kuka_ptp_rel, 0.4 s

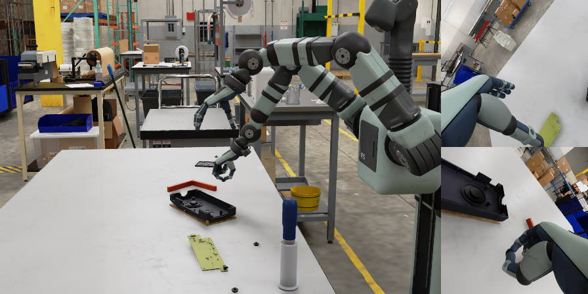R joints 136 9 -24 111 -14 12 -4, 517 -377 66, 0 -1 -100, 96 -26 0, 0, tips 15 32 91, 16 46 91, 5 37 54, -9 36 48. L joints 149 -9 46 73 49 -34 -5, 562 -19 327, 0 0 -100, -100 0 0, 81, tips 13 10 103, 18 -89 104, 3 -89 105, -11 -90 102. Torso joints 630. Base. Camera 638 1429 589, -6 -97 -22, -100 6 -1

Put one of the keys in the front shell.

R: PTP_REL {A1 -0.90, A2 -9.23, A3 9.32, A4 -1.15, A5 7.53, A6 -1.30, A7 12.45}
L: PTP_REL {A1 -0.01, A2 -0.06, A3 -0.01, A4 -0.06, A5 0.01, A6 -0.03, A7 0.00}
